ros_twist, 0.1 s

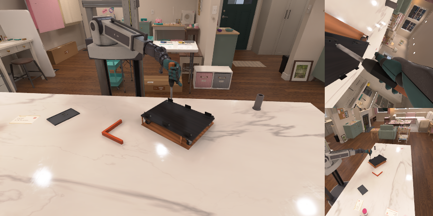R 567 510 227, 94 -19 -28, 18 98 -7, 0, tips 66 96 78, 21 41 86, 5 33 79, -11 32 74, -28 39 72. Base. Camera 1411 545 573, -85 -8 -52, -9 100 -1

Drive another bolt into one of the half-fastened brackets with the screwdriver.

twist: {linear: {x: 0.010, y: -0.002, z: -0.030}, angular: {x: 0.00, y: 0.00, z: 0.00}}
gripper: {position: 0.000}
thumb: {thumb_x: 0.000, thumb_y: 0.000, thumb_z: 0.000}
index: {index_x: 0.000, index_y: 0.000, index_z: 0.000}
middle: {middle_x: 0.000, middle_y: 0.000, middle_z: 0.000}
ring: {ring_x: 0.000, ring_y: 0.000, ring_z: 0.000}
little: {little_x: 0.000, little_y: 0.000, little_z: 0.000}
cmd_vel: {linear: {x: 0.000, y: 0.000}, angular: {z: 0.00}}
